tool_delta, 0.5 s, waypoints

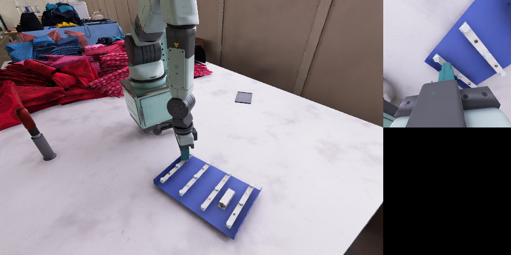R -39 503 522, 0 100 0, 27 0 -96, 0. Camera 553, -2 58 82, 100 3 0

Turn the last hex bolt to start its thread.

R500500502500500390501
